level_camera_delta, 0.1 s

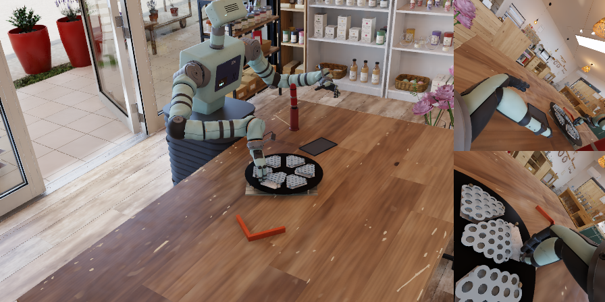R 68 961 1518, 0 100 -1, 7 -1 -100, 2, tips 13 32 105, 20 46 105, 5 46 106. L 416 852 2083, -60 3 -80, -80 -10 59, 81, tips 13 10 103, 18 -88 105, 4 -90 106. Base. Camera 1007, -3 48 88, 100 7 0

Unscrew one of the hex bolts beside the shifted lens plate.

R500500500500493500498t500502500i500497500m500498499 L500500500500500500500t500499500i500499500m500500500 B500500500
